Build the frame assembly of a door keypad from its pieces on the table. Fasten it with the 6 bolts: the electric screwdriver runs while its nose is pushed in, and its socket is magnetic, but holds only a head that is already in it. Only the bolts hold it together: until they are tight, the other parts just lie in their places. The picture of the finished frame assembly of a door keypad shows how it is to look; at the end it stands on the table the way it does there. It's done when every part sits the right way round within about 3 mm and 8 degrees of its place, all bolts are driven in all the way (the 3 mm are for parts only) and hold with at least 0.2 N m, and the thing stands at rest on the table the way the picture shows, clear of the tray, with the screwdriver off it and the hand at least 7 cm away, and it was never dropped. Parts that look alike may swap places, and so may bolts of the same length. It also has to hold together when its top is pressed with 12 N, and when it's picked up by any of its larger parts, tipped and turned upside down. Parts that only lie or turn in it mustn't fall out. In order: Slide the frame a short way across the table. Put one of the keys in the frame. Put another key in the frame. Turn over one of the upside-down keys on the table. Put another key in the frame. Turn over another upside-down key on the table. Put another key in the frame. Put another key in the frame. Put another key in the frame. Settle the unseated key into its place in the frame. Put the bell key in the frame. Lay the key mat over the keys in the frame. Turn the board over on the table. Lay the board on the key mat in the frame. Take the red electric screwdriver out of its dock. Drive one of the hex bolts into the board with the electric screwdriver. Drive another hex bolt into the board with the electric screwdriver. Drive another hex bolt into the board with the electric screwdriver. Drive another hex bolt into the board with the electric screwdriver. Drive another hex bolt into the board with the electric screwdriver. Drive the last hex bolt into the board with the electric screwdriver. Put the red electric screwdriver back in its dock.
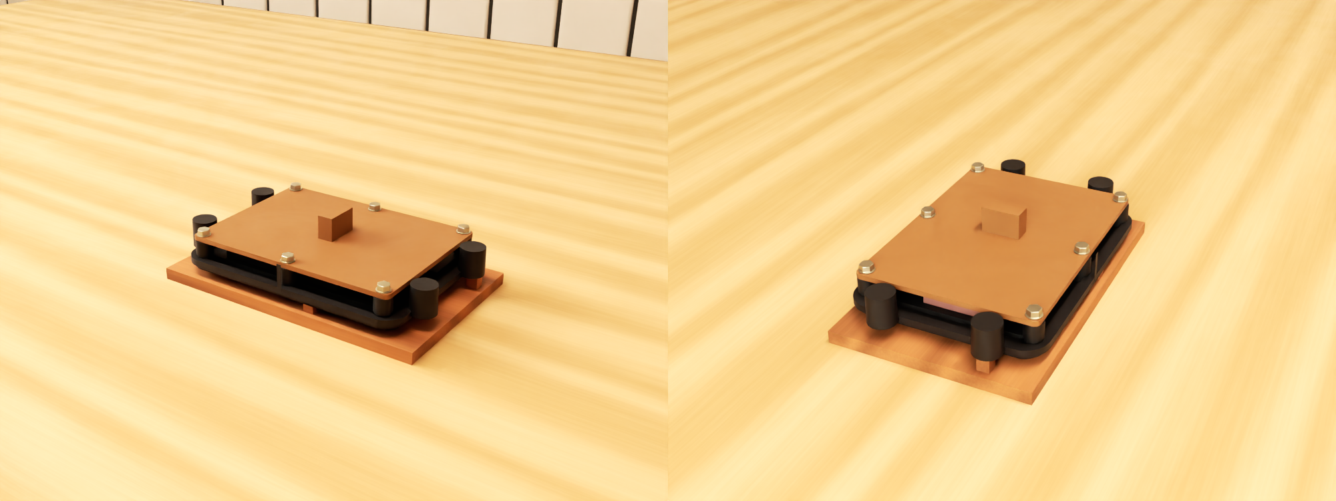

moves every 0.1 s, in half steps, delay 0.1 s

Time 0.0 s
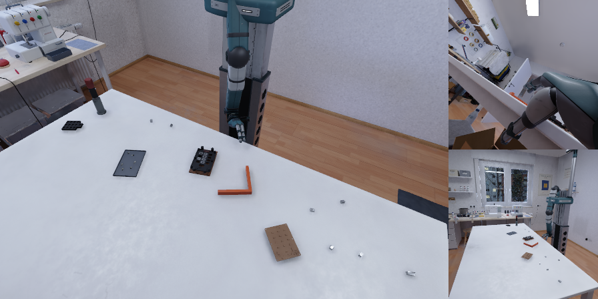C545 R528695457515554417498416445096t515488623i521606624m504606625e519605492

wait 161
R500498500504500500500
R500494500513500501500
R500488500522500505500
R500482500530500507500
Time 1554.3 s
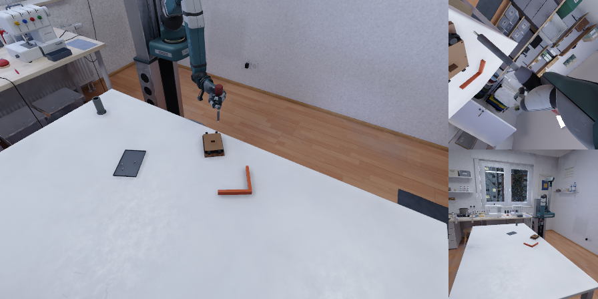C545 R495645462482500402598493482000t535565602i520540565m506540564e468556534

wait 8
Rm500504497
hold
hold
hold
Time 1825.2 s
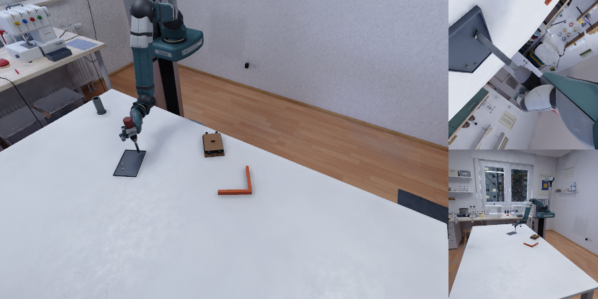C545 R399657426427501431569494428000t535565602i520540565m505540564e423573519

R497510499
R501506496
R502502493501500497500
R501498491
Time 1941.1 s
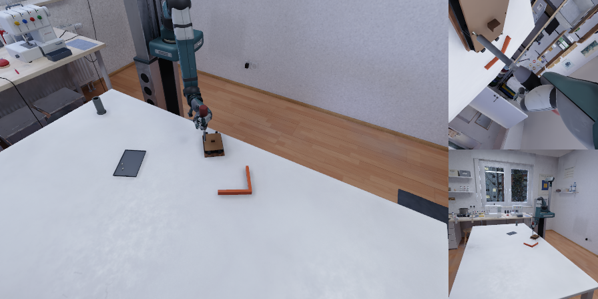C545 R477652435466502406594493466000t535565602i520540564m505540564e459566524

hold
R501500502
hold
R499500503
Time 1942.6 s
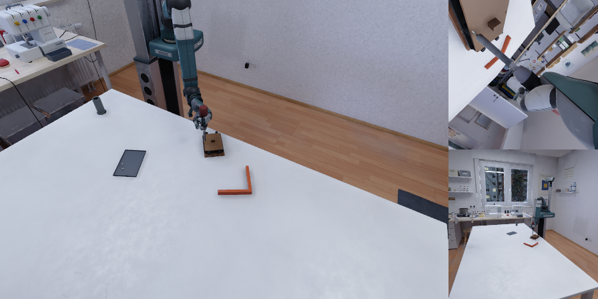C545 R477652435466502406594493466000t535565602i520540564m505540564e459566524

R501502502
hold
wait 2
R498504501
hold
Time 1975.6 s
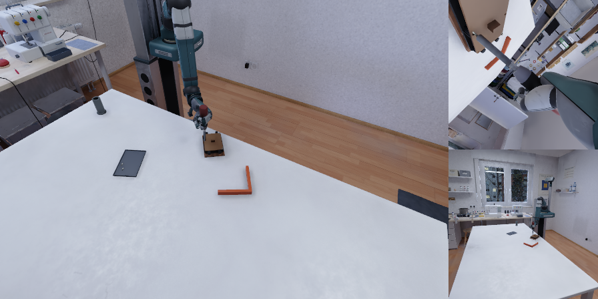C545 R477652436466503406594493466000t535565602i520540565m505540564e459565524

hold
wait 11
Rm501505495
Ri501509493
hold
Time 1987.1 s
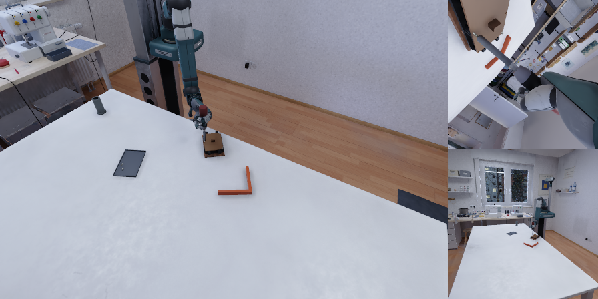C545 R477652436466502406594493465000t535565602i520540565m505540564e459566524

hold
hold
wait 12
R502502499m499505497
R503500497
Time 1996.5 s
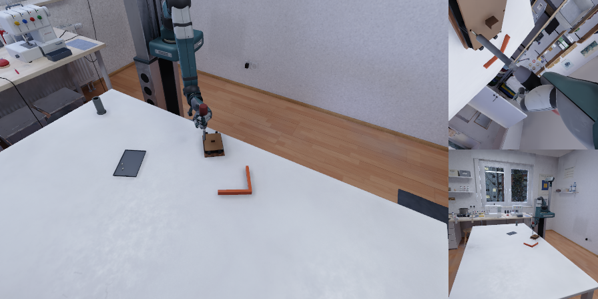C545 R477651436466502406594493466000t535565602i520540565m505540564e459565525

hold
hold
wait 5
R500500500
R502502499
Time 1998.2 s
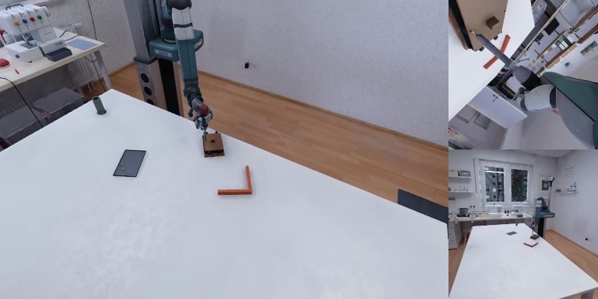C545 R478651435466502406594493466000t535565602i520540565m505540564e459566524

R497498503
hold
hold
R497498499
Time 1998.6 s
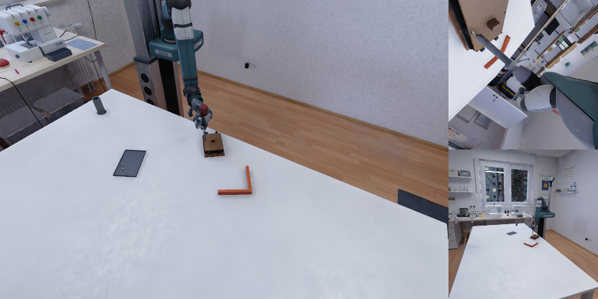C545 R477651436466502406594493466000t535565602i520540565m505540564e459565524

hold
R499500498
R501500497
R503500497
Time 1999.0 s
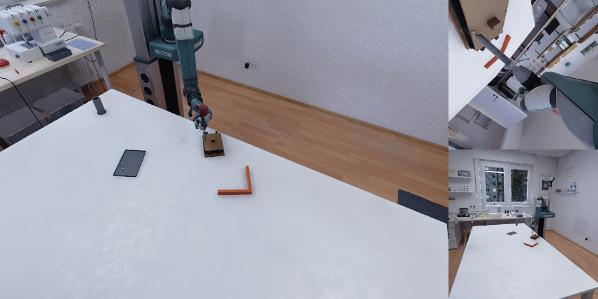C545 R477652435466502406594493466000t535565602i520540565m505540564e459566524

hold
R503500501
R501500504
hold
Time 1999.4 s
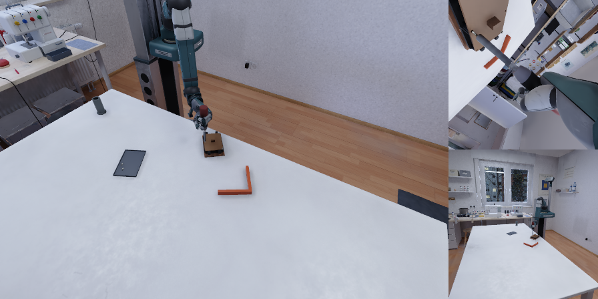C545 R478652435466501406594493466000t535565602i520540565m505540564e459566524

R499498503
R499498503m501505496
R499498503
hold
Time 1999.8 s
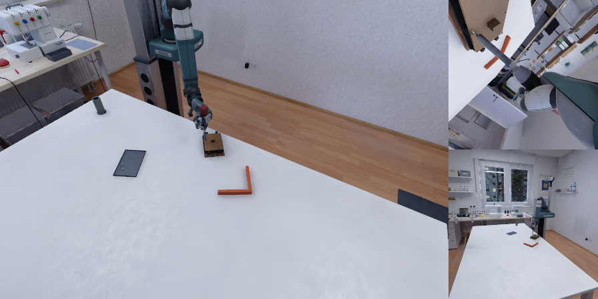C545 R477652436466502406594493466000t535565602i520540565m506540564e459566524

hold
R498500501m500505496
R497500499
R499500498
R501500497
hold
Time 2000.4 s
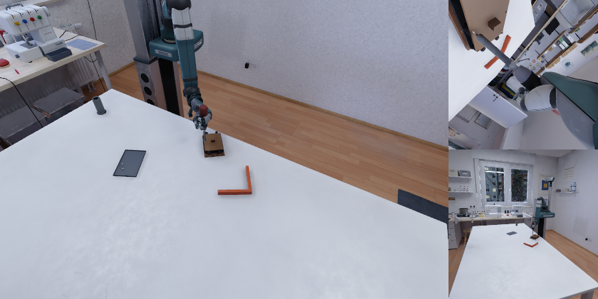C545 R477652435466502406594493466000t535565602i520540564m506540564e459566524

hold
hold
R503498501
Rm499505496
R501500502
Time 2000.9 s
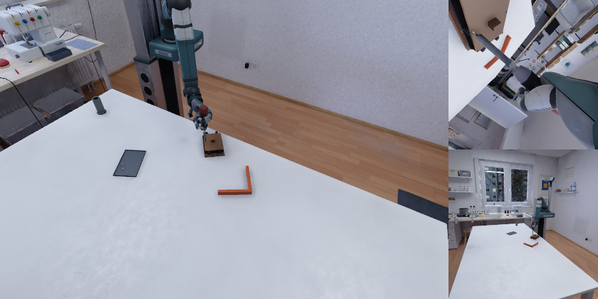C545 R477652435466502406594493466000t535565602i520540564m506540564e459566524

hold
R498500501
hold
R498500501
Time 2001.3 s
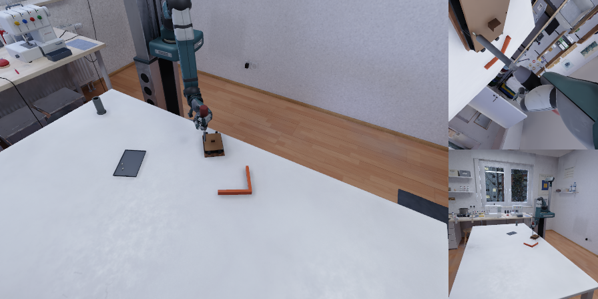C545 R477652435466501406594493466000t535565602i520540564m505540564e459566524

R500502500m501505496
R500502500
hold
hold
hold
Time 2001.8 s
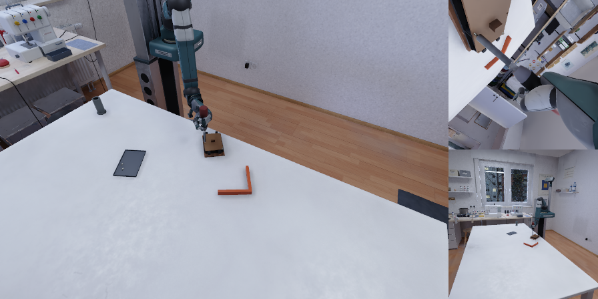C545 R477653435466501406594493466000t535565602i520540564m506540564e459567524

hold
hold
hold
hold
Rm500505496
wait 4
Ri501510495
hold
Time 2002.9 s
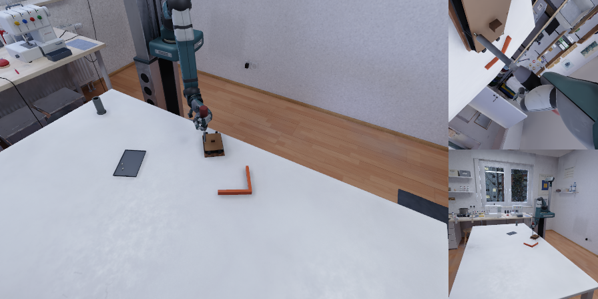C545 R477653435466501406594493466000t535565602i520540564m506540564e459567524

hold
hold
Ri501509494
hold
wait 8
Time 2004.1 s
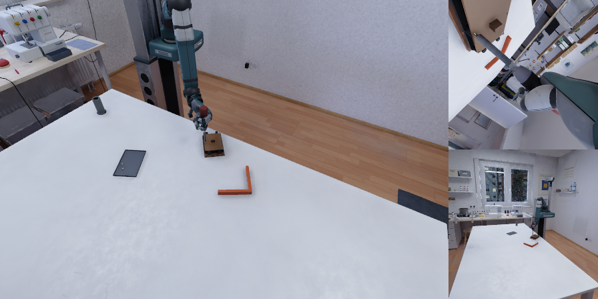C545 R477653435466502406594493466000t535565602i520540565m506540564e459567524

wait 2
R500500500
R498504501
R497506499
R497506499
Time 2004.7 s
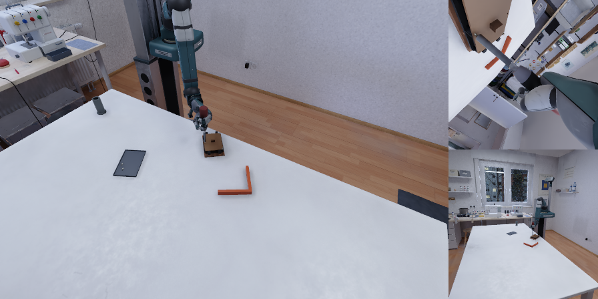C545 R477653435466502406594493466000t535565602i520540565m506540564e459567524

R498510501
R500510500
R500510500501500502500
Ri502509494
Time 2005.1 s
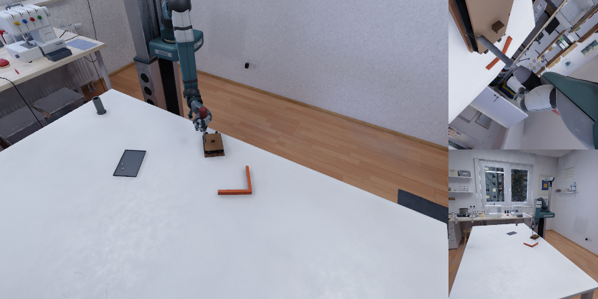C545 R477654435465502406593492465000t535565602i520540565m505540564e459568523

hold
hold
hold
Rm499505496
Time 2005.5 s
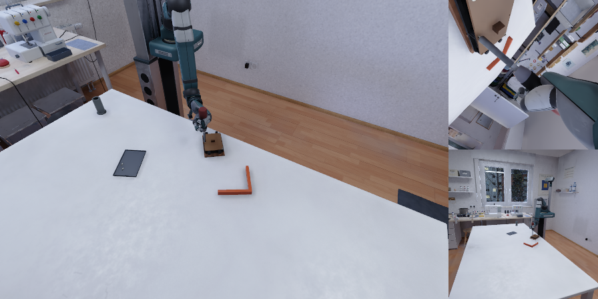C545 R477654435465503406593493465000t535565602i521540565m505540564e459568523

hold
hold
hold
Ri501509493m501505496
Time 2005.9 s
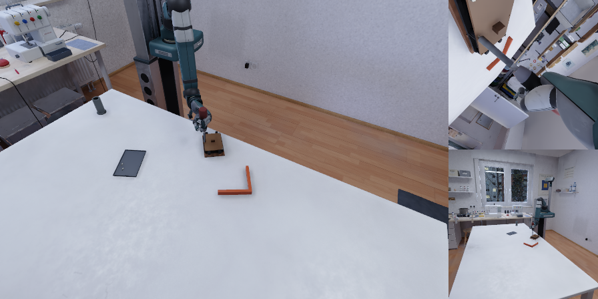C545 R477654435465503406593493465000t535565602i521540565m505540564e459568523

hold
hold
hold
hold
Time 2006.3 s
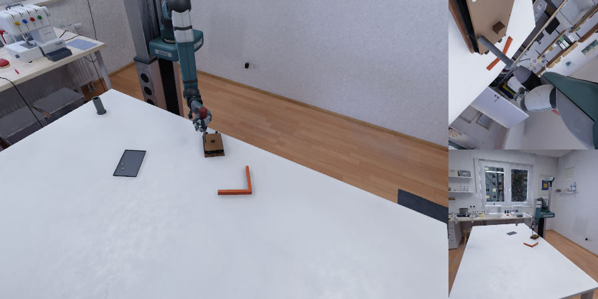C545 R477654435465503406593493465000t535565602i520540564m505540564e459568523

R501504502
R503500503
R503496503
R503496503
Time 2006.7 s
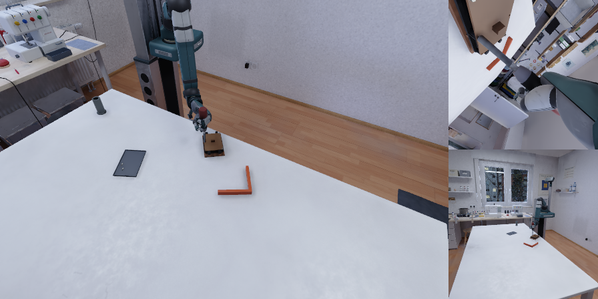C545 R477654435465503406594493465000t535565602i520540564m505540563e459567523

Ri501509494
R501498502
hold
hold
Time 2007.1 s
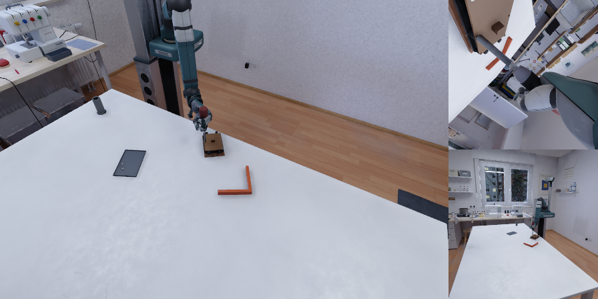C545 R477654435466502406594493466000t535565602i520540564m506540563e459567523

hold
hold
hold
hold
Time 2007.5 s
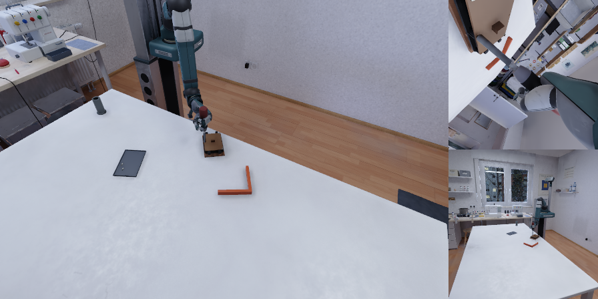C545 R477654435466502406594493466000t535565602i520540565m506540563e459567523

hold
Rm500506496
hold
hold
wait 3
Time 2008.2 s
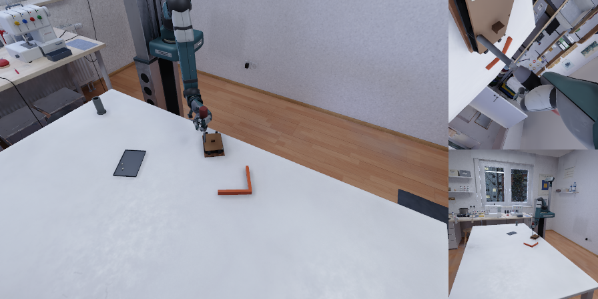C545 R477654435466502406594493466000t535565602i520540565m505540563e459567523

hold
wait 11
Rm500506497
hold
hold
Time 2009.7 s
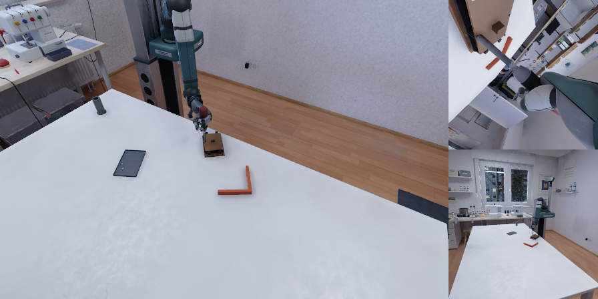C545 R477654435466502406594493466000t535565602i520540565m505540564e459567523

hold
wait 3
Rm500506496
hold
hold
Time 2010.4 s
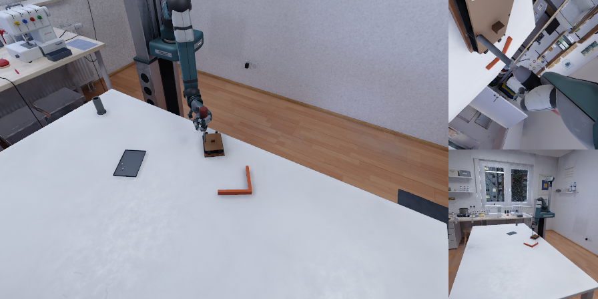C545 R477654435466502406594493466000t535565602i520540565m505540564e459567523

hold
hold
hold
hold
hold
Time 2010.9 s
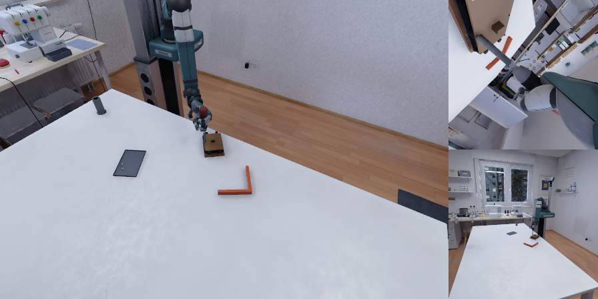C545 R477654435466502406594493466000t535565602i520540565m505540564e459567523

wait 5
Ri501508493
Rm500505495
hold
hold
hold
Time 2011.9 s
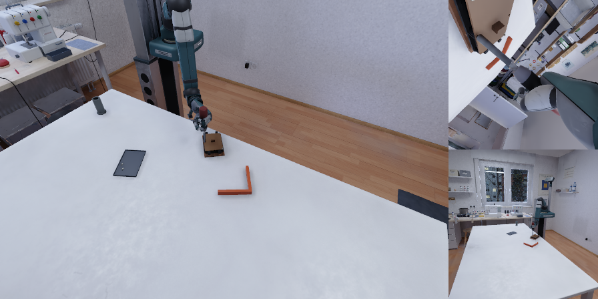C545 R477654435466502406594493466000t535565602i520540564m505540563e459567523

hold
Rm500506496
hold
Ri501509494
Rm500506497
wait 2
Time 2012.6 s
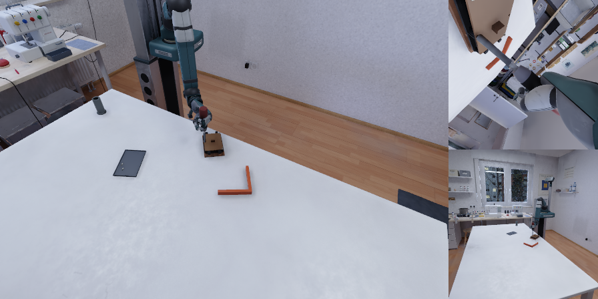C545 R477654435466502406594493466000t535565602i520540564m505540563e459567523

hold
hold
hold
hold
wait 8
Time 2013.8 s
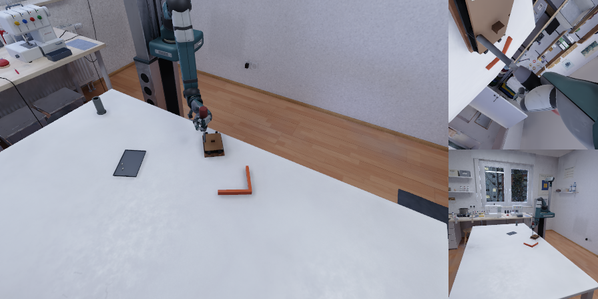C545 R477654435466502406594493466000t535565602i520540565m505540564e459567523

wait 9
Rm500506496
hold
hold
hold
hold
hold
hold
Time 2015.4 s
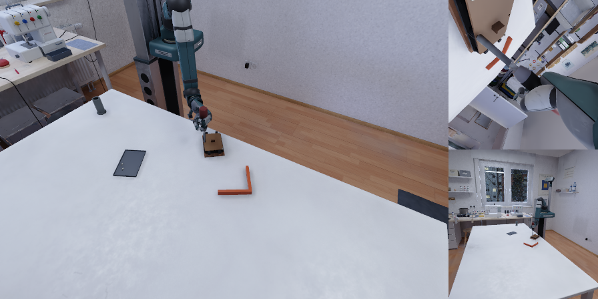C545 R477654435466502406594493466000t535565602i520540565m505540564e459567523

hold
hold
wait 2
R500502500
R499508498
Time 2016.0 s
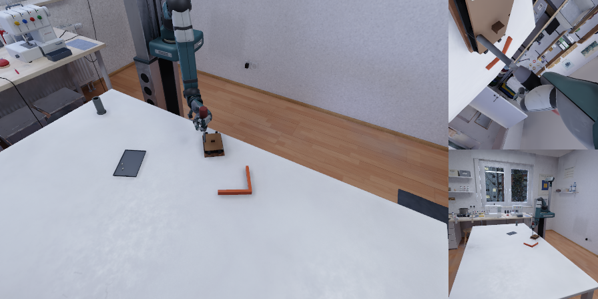C545 R477654435466502406594493466000t535565602i520540565m505540564e459567523

R497514497
R497518497
R497518499
R497518499
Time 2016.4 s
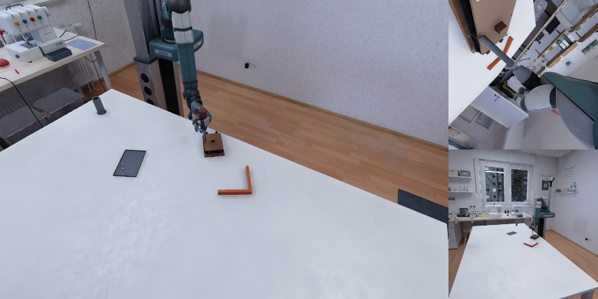C545 R476655435465503406593492465000t535565602i520540564m505540564e459569523

R499520498499500504500
R500520500
hold
hold
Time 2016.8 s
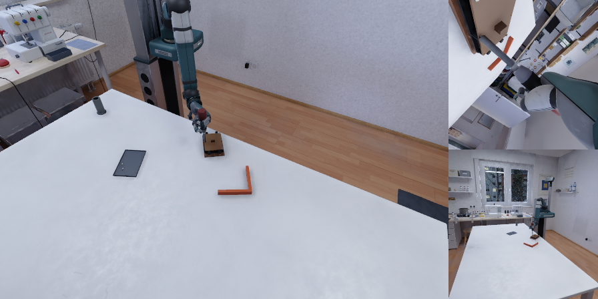C545 R476656434465505406593491465000t535565602i520540564m505540564e459569523

hold
Rm501506496
hold
hold
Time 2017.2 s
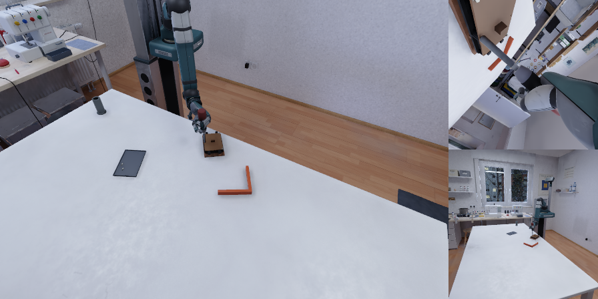C545 R476656434465505407593491464000t535565602i520540564m506540564e459569523

hold
hold
hold
hold
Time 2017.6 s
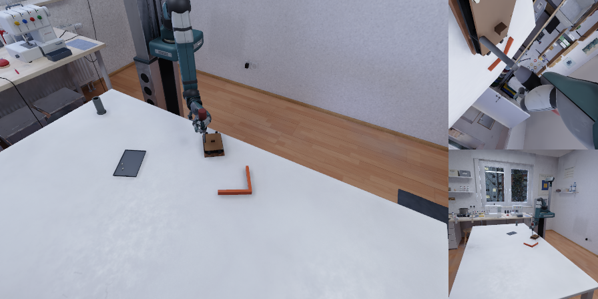C545 R476656434465505406593492465000t535565602i520540565m506540564e459569523

Rm500506495
hold
hold
hold
Ri502509494
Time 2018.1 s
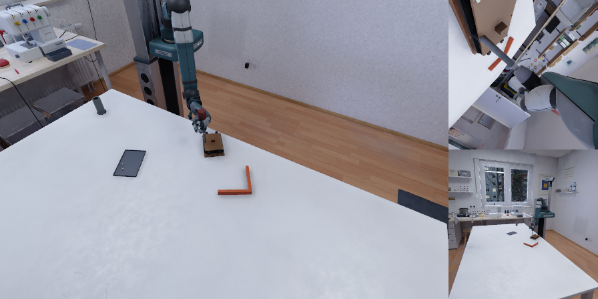C545 R476656434465505407593492465000t535565602i520540564m505540564e459569523

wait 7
R503510503
R506500506496498506500i501509494
R510494505494498508500
R514492504495498510500
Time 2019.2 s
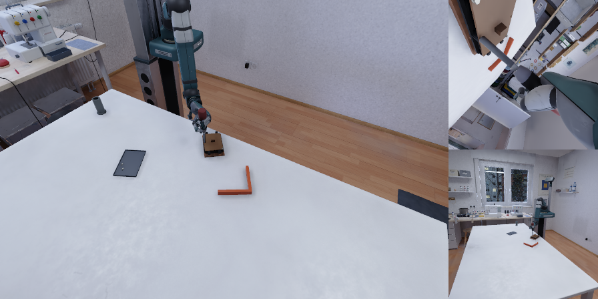C545 R476655435465505406593493465000t535565602i521540565m506540563e459568523

R520494504497496516500
R528494503498494524500m500506496
R535496505496492531500
R542498506497492533500
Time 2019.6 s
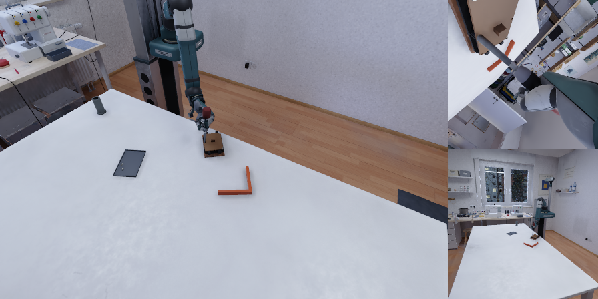C545 R481653435468499405595503468000t535565602i520540565m506540563e461567524

R542500506498492530500
R538502506497492528500
R529502505497492522500
R521502505499494515500
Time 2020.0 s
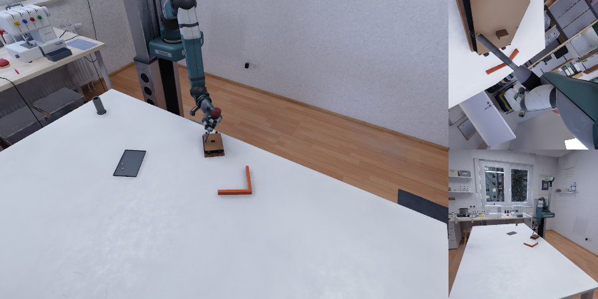C545 R490653436475489404593525473000t535565602i520540565m505540564e465566526

R514498504501496508500
R508494504
R503484503
R501470502501500497500
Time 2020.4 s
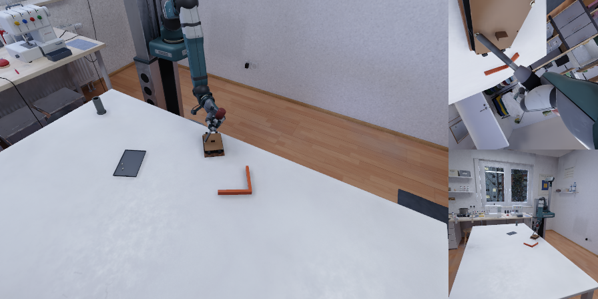C545 R493653437479486403592532475000t535565602i520540565m505540564e466566527

R489470500503502490500
R472480499504506480500
R460488499503508472500
R454494501503510467500i501509493
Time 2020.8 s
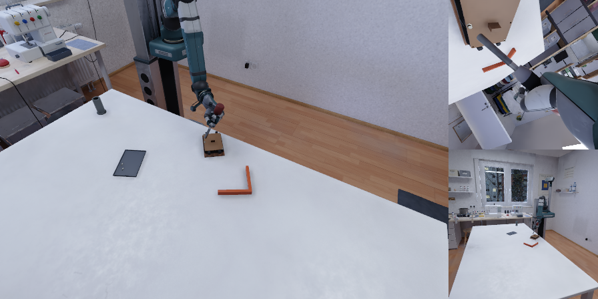C545 R490648437476489404593525474000t535565602i520540565m505540564e464561528

R450496503503510467500
R453496504504508469500
R461498503502508474500
R470500504502506480500
